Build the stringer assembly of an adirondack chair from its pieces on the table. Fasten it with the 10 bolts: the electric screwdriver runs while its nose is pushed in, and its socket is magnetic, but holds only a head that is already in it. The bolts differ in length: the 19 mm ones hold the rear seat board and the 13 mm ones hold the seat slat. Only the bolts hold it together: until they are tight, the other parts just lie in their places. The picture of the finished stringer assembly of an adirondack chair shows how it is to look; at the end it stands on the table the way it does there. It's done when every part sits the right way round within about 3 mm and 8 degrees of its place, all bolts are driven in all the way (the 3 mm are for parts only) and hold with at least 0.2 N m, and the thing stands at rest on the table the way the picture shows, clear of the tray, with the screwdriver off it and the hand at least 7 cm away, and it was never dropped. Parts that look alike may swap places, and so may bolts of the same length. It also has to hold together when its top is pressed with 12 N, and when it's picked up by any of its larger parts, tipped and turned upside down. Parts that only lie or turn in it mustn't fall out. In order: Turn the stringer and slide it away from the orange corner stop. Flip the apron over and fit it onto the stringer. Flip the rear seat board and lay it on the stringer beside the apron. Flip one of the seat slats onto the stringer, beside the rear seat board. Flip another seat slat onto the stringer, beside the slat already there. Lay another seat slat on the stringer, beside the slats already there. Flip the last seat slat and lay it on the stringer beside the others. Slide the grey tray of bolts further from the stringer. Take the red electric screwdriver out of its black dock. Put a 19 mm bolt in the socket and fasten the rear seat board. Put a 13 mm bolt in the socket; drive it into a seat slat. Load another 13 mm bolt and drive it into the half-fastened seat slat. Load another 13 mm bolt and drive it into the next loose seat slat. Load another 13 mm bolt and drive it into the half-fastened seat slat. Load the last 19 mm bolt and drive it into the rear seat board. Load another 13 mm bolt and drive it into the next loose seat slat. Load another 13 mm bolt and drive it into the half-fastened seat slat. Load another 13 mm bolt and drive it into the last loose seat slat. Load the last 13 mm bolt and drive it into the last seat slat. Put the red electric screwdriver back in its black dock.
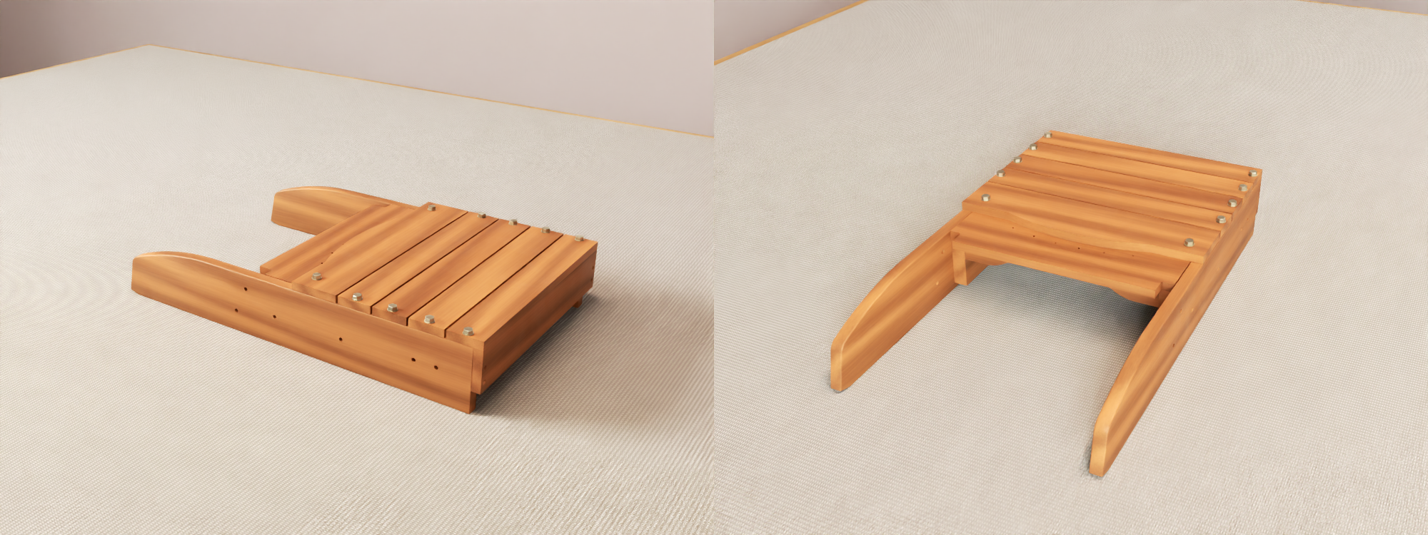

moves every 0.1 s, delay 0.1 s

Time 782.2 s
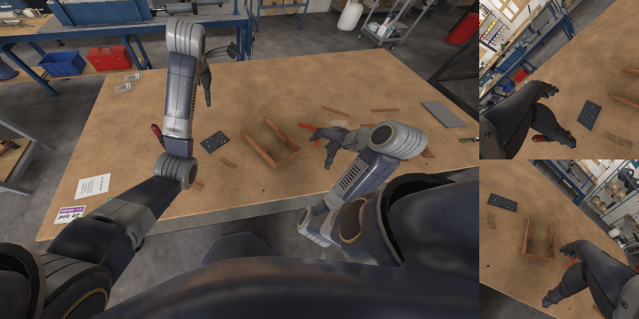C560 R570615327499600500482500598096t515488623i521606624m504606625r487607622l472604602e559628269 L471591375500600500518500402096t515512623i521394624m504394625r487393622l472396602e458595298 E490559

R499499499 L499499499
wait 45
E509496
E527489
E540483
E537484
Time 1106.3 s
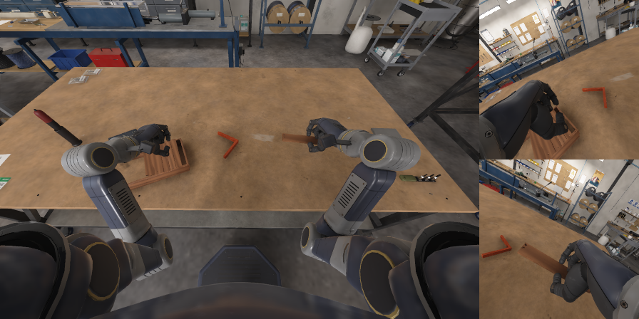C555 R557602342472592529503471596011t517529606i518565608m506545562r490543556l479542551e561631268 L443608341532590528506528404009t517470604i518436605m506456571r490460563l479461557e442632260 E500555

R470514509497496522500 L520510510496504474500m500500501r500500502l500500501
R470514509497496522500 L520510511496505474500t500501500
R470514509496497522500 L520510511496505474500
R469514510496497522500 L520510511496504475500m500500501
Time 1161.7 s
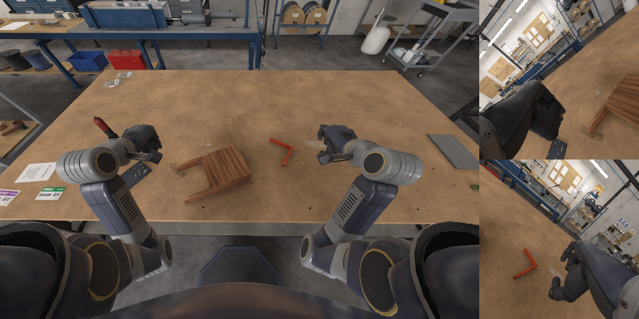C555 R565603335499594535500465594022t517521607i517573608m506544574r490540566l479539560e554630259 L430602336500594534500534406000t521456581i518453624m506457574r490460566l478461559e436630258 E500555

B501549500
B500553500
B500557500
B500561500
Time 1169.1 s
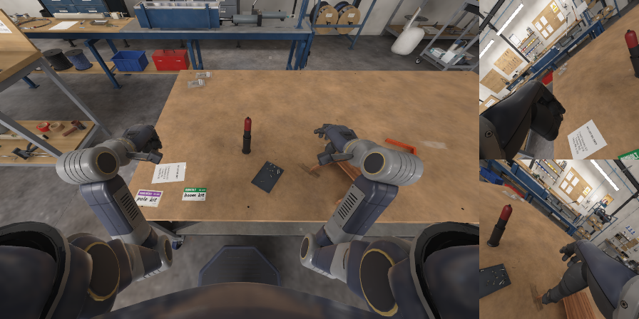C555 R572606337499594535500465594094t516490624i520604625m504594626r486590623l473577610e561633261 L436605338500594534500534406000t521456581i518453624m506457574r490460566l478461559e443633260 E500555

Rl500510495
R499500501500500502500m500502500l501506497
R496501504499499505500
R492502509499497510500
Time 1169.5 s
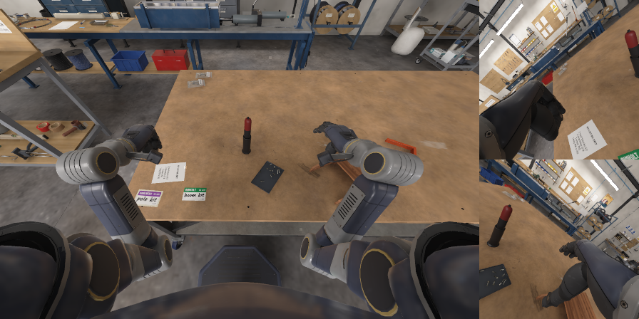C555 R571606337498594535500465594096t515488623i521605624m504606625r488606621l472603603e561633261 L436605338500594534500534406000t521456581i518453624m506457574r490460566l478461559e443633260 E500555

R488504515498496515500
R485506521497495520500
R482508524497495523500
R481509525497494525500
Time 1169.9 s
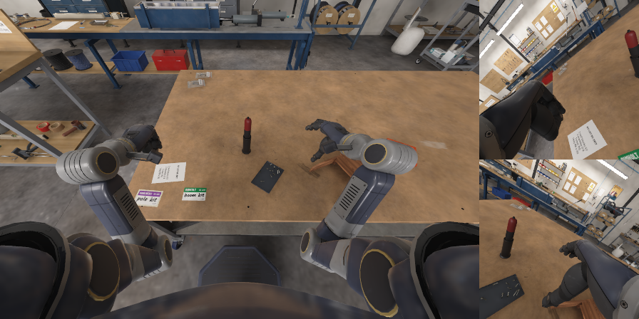C555 R565608344476592530501469595096t515488623i521605624m504606625r488607621l472604603e562632265 L436605338500594534500534406000t521456581i518453624m506457574r490460566l478461559e443633260 E500555

R480509524497494526500
R480508524496494525500
R480509525496494525500
R479510526497494525500
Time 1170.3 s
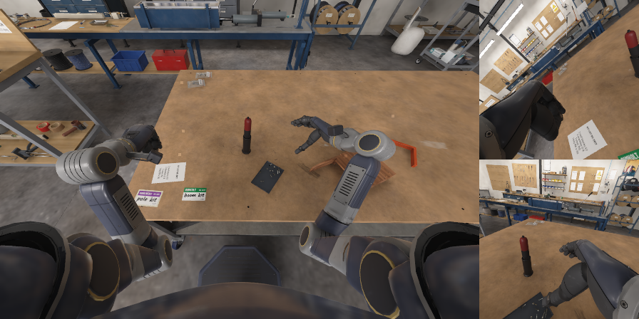C555 R555611355440577521503476597096t515488623i521605624m504606625r488607621l472604603e562631269 L436605338500594534500534406000t521456581i518453624m506457574r490460566l478461559e443633260 E500555

R479510526497495525500
R479510526497495525500
R479510525497494525500
R478511525497494525500
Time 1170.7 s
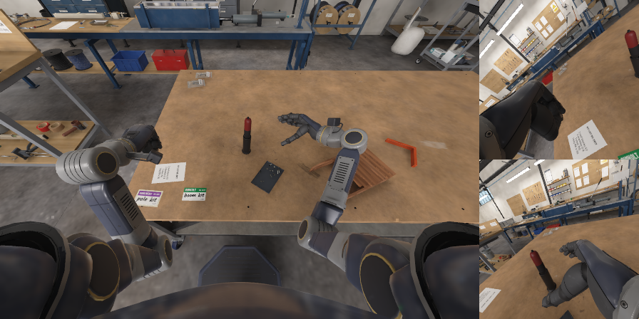C555 R545614366414550510502483598096t515488623i521605624m504606625r488607621l472604603e561630273 L436605338500594534500534406000t521456581i518453624m506457574r490460566l478461559e443633260 E500555

R477511526496495525500
R478511524496495524500
R479510522497495521500
R483508517498496517500
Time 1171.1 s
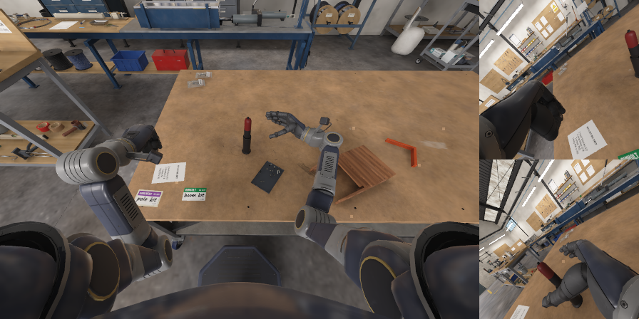C555 R535618378401514500498488599096t515488623i521605624m504606625r488607621l472604603e559626280 L436605338500594534500534406000t521456581i518453624m506457574r490460566l478461559e443633260 E500555

R488505511498498512500
R494503505499499507500
R498501501
hold
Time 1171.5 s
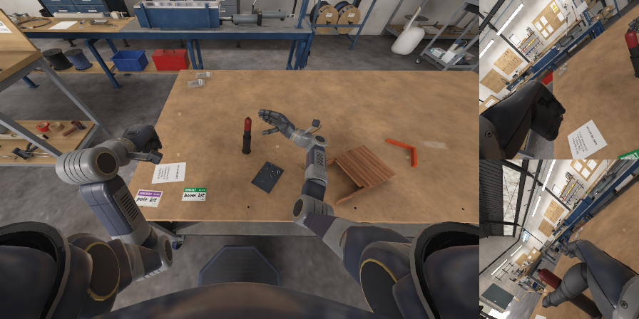C555 R530620383400494495495490599096t515488623i521605624m504606625r488607621l472604603e558623287 L436605338500594534500534406000t521456581i518453624m506457574r490460566l478461559e443633259 E500555

hold
hold
hold
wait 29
R496500499
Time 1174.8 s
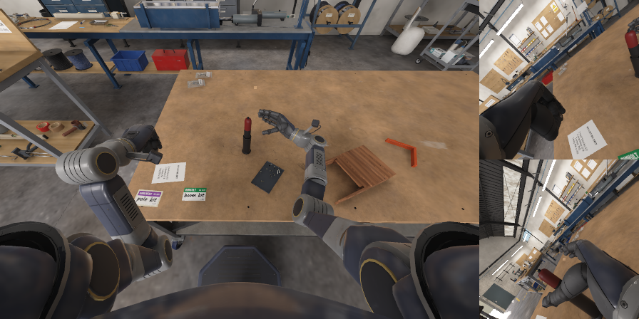C555 R530620383400494495495490599096t515488623i521605624m504606625r488607621l472604603e558623287 L436605338500594534500534406000t521456581i518453624m506457574r490460566l478461559e443633260 E500555

R490502498
R482504497
R475506497
R471507496
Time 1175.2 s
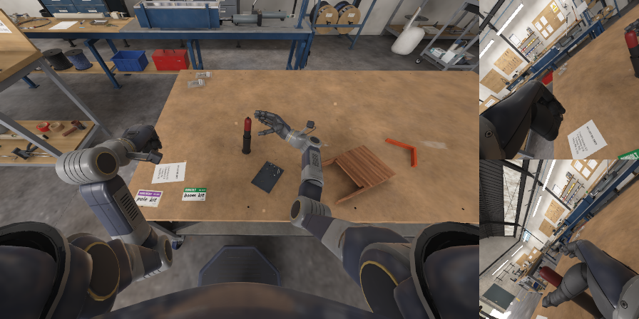C555 R524621383400494495495490599096t515488623i521605624m504606625r488607621l472604603e556623286 L436605338500594534500534406000t521456581i518453624m506457574r490460566l478461559e443633260 E500555

R470507496
R471506497
R474505497
R479503497
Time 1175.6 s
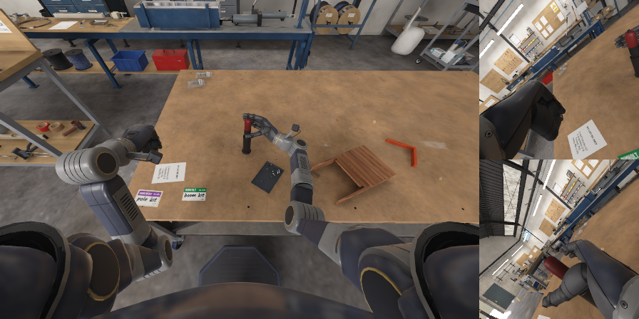C555 R511624382400494495495490599096t515488623i521605624m504606625r488607621l472604603e552625283 L436605338500594534500534406000t521456581i518453624m506457574r490460566l478461559e443633260 E500555

R483500498
R486499499
R486498498
R487498498
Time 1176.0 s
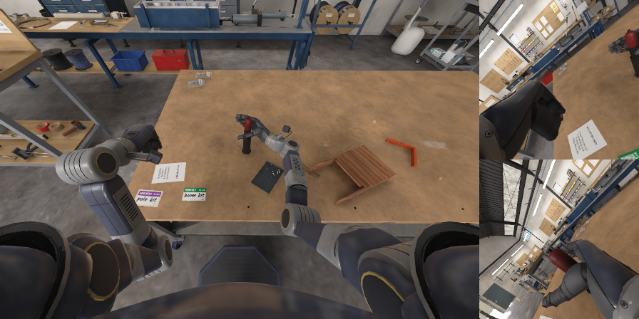C555 R503625381400494495495490599096t515488623i521605624m504606625r488607621l472604603e549625282 L436605338500594534500534406000t521456581i518453624m506457574r490460566l478461559e443633260 E500555

R487499498
R491499499
R494499499
hold
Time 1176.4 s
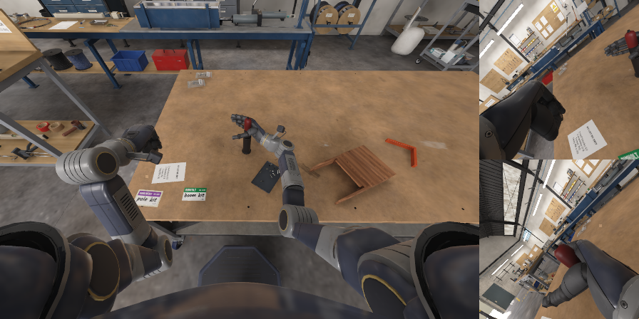C555 R499625381400494495495490599096t515488623i521605624m504606625r488607621l472604603e547625281 L436605338500594534500534406000t521456581i518453624m506457574r490460566l478461559e443633260 E500555

R499499498
hold
hold
Rt500501501e495499501
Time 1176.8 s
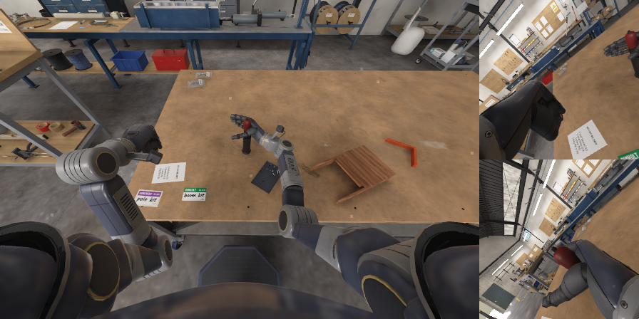C555 R498624381400494495495490599096t515488623i521605624m504606625r488607621l472604603e547625281 L436605338500594534500534406000t521456581i518453624m506457574r490460566l478461559e443633260 E500555

Rt501503502i500489503m500497500
R499499499t508525504i500458498m500477498r500485502l500497502
Rt514552498i499436473m501441474r501449490l501475506
Rt515561486i499448443m501440452r502432462l506440492
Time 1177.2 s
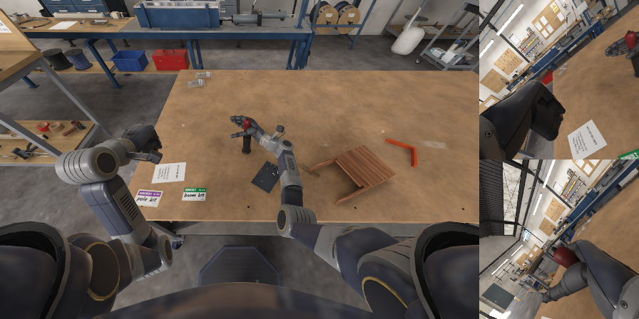C555 R498624381400495495495490599069t519501626i521578626m504592625r488598623l472602604e546625281 L436605338500594534500534406000t521456581i518453624m506457574r490460566l478461559e443633260 E500555

Rt512553476i499479443m501461444r502450439l507436461
Rt505527483r502479451l505462446
Rt502512491i501504488m500498487l501491462
Rt501507493i501504492m500500495r500501492l499502485
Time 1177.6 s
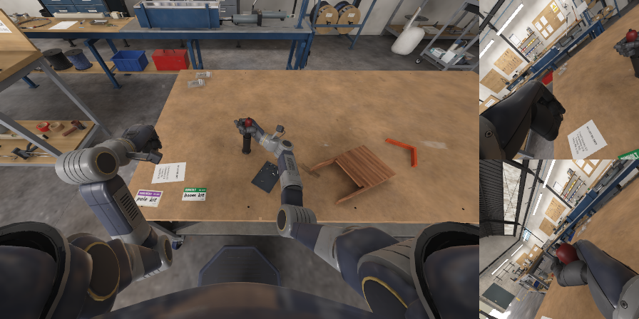C555 R498624381400494495495490599000t534559607i520539571m505539572r490535569l479534567e546625281 L436605338500594534500534406000t521456581i518453624m506457574r490460566l478461559e443633260 E500555

Rt500503495i501505491m500500494r500502491l499505487
R501498499t501506494m500501493r500502490l499506487
R501496499i500506490m500501492r500503489l500505486
R501491499t501505496i500507490m500502491r500504489l500506485
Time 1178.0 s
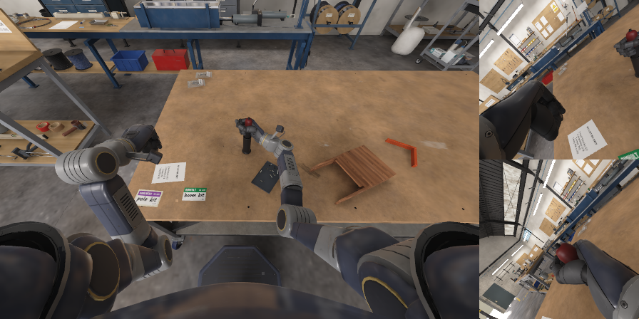C555 R498624381400494495495490599000t534562603i521538570m505538571r490534568l478533566e546625281 L436605338500594534500534406000t521456581i518453624m506457574r490460566l478461559e443633260 E500555

R501486499t500506496i500507489r500504488l500507485
R501483499t500506496i501508489m501503490r500505487l500508485
R500481499t500506496i501508488l500507484
R500476499t500506496i501509488m501504489r499507486
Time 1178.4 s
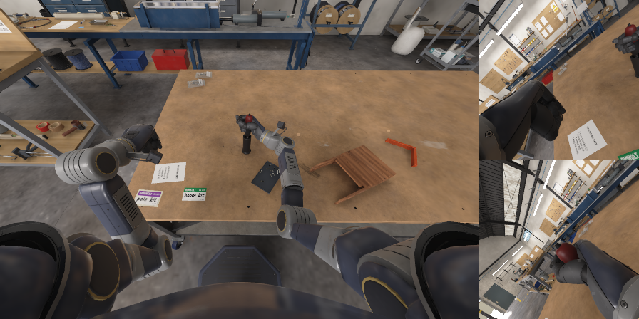C555 R498619381400494495495490599000t535564601i520538569m506538570r491534567l479533566e546625281 L436605338500594534500534406000t521456581i518453624m506457574r490460566l478461559e443633260 E500555

R500470499t500507497m500504489l500507483
R501466499m500504488
R501463498500500499500m500505488r500507486l500507483
R501463499t499507496i501508488m500505487
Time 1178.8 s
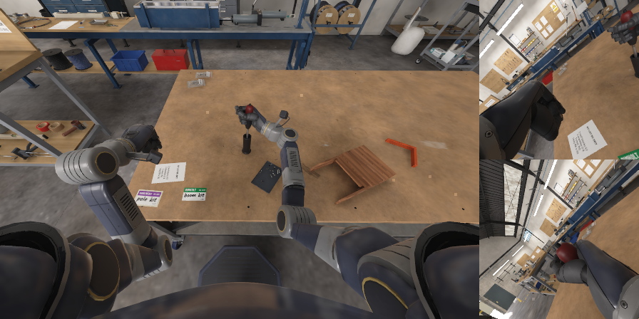C555 R498606381400494495495491599000t535564603i520538569m506537569r490534567l479533565e546625281 L436605338500594534500534406000t521456581i518453624m506457574r490460566l478461559e443633260 E500555

R500464499r500507485l500507483
R500471499t499507495i500508487l500507482
R500479499
R501488499t499508495r500507484
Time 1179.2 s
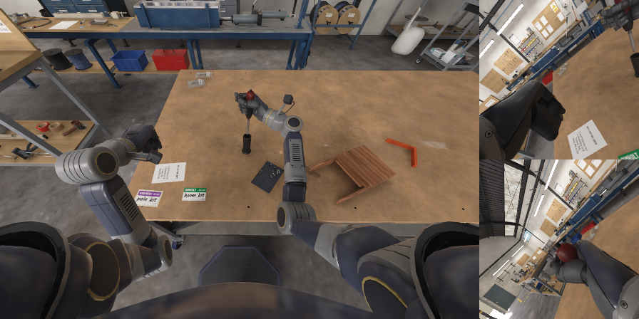C555 R498593381400494495495491599000t535564603i520538569m505537569r491533566l479532564e546624283 L436605338500594534500534406000t521456581i518453624m506457574r490460566l478461559e443633260 E500555

Rt499508495l499508482
hold
R500499498t499508494i501508487
Rm500505487r499507484
Rr499507483l500509483
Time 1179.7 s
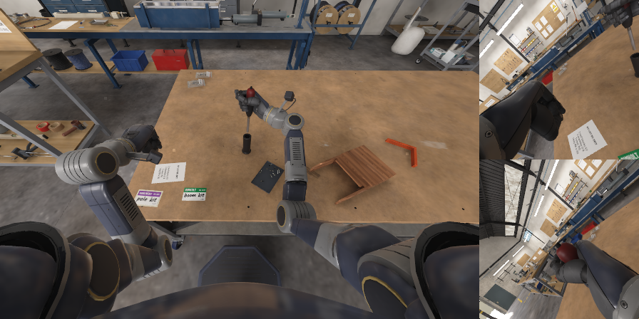C555 R498591381400494495495491599000t535565602i520538569m505537569r491533566l479530562e545623284 L436605338500594534500534406000t521456581i518453624m506457574r490460566l478461559e443633260 E500555

Rt499508494
hold
Rr500507483
hold
hold
Rl500509484
R500499499500500499500t499508495
Ri501508486
hold
Rm500505486r500507482
Rt498509494
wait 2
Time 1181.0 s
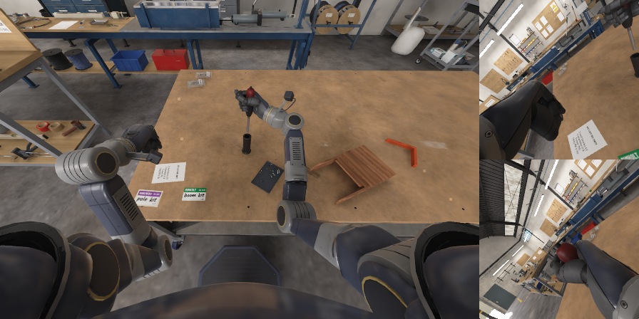C555 R498591381400495495495491599000t534565602i520538568m505537568r491532565l479530562e545623284 L436605338500594534500534406000t521456581i518453624m506457574r490460566l478461559e443633260 E500555

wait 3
Rl501509484
hold
R502498497l500509484
R505497492500499499500t499510493i500508486
R509496485500498499500m500506487
R515493475499496500500
R520490466499494500500l500509485
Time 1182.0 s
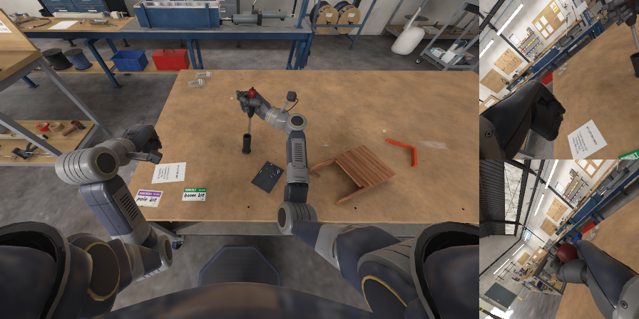C555 R500590378400495493494491599000t534565602i520538568m505537568r491532565l479530562e546624282 L436605338500594534500534406000t521456581i518453624m506457574r490460566l478461559e443633260 E500555

R524489461499493499500
R526489459499492499500
R525489461500492499500i501508486
R521490466500493499500
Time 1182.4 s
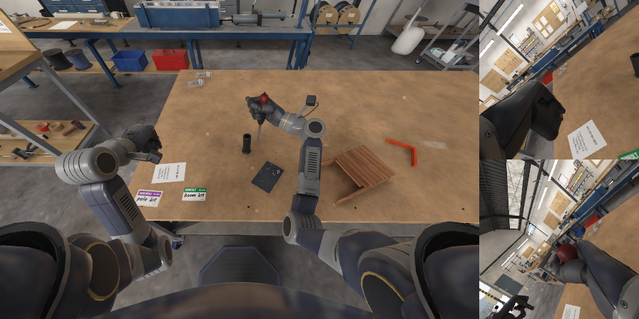C555 R509586362401495484485493599000t534565602i520538568m505537568r491532565l479530562e550628276 L436605338500594534500534406000t521456581i518453624m506457574r490460566l478461559e443633260 E500555

R515493476l499509485
R509495485500497500500
R504497492
Rr499507482
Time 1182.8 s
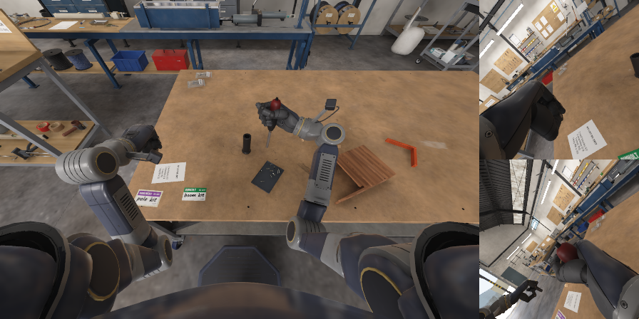C555 R516583351402496478479494597000t534565602i520538568m505537568r491532565l479530562e553630273 L436605338500594534500534406000t521456581i518453624m506457574r490460566l478461559e443633260 E500555

hold
R500499499500499499500
hold
hold
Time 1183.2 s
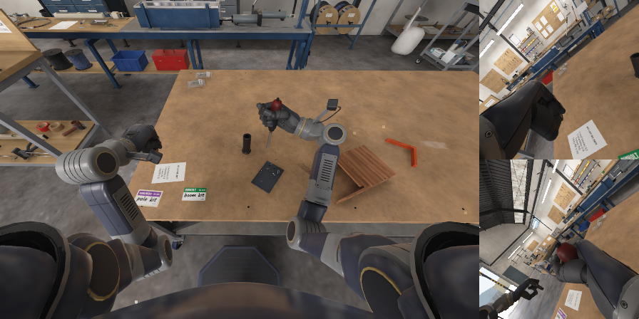C555 R516583350403496477477494597000t535565602i520538568m505537568r491532565l479530562e553630273 L436605338500594534500534406000t521456581i518453624m506457574r490460566l478461559e443633260 E500555

hold
B500495500
B499488500
Rt499510494 B498479500
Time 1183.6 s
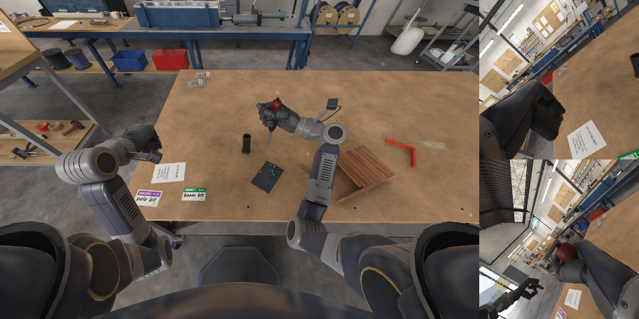C555 R517583350403496477477494597000t535565602i520538568m505537568r491532565l479530562e554630273 L437605338500594534500534406000t521456581i518453624m506457574r490460566l478461559e444633260 E500555

B498470500
Rl499509486 B498461500
Rr500507483 B497454501
B497448501
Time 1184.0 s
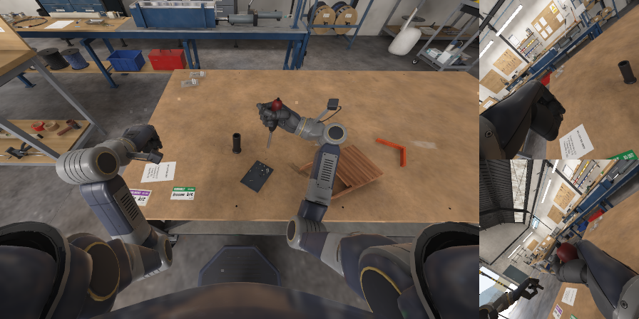C555 R516583349403496478478494597000t535565603i520538568m505537568r491532565l479530562e550629272 L436605337501594534499534406000t521456581i518453624m506457574r490460566l478461559e440633259 E500555

Rt498510493 B496443500
B496439500
Rm501506487 B496435501
B496432501
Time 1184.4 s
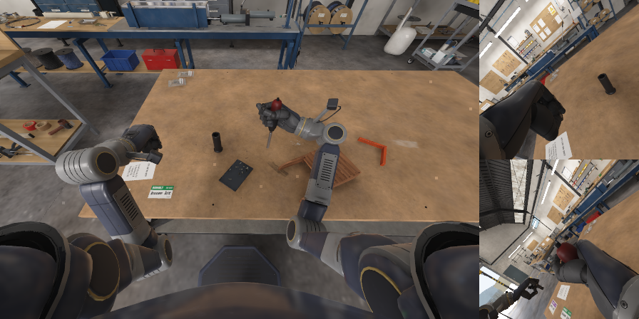C555 R515580350403496478478494597000t534565603i520538568m505537568r491532565l479530562e548626273 L435602338501594534499534406000t521456581i518453624m506457574r490460566l478461559e438630260 E500555

B495431500
Rt499510492 B495432500
B495433500
B496435500
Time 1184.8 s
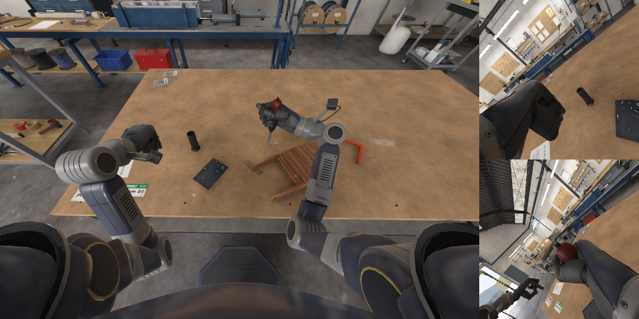C555 R510580349403496477477494597000t535565602i520538568m506537568r491532565l479530562e542626272 L430601336500594534500534406000t521456581i518453624m506457574r490460566l478461559e432630258 E500555

Rm500506487 B496438501
B496443501
B497449500
B497455500
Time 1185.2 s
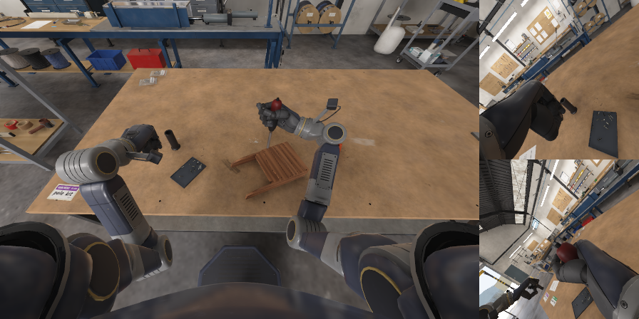C555 R515581347403496476476494597000t535565602i520538568m506537568r491532565l479530562e549627271 L435603334500594534501534406000t521456581i518453624m506457574r490460566l478461559e439631256 E500555

B498462500
B498470500
Rt498509494 B499479500
B499488501
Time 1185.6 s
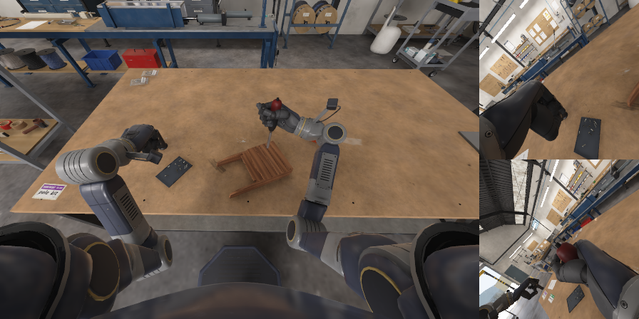C555 R512581347403496477477494597000t535565602i520538568m506537568r491532565l479530562e547627270 L432602334500594534500534406000t521456581i518453624m506457574r490460566l478461559e437630256 E500555

Rm500506488
hold
hold
Rl499508485
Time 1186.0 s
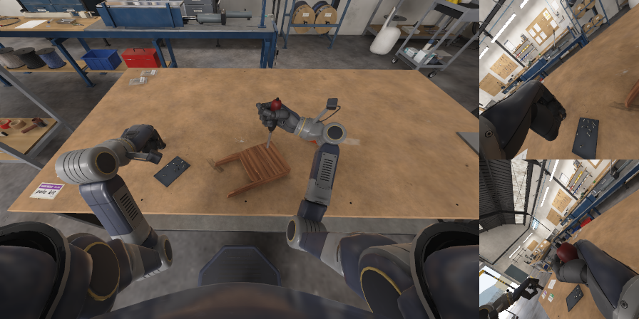C555 R512581351403496476476494597000t534565602i520538568m506537568r491532565l479530562e550627274 L432602338500594534501534406000t521456581i518453624m506457574r490460566l478461559e440630260 E500555

hold
Rm499506487
hold
hold
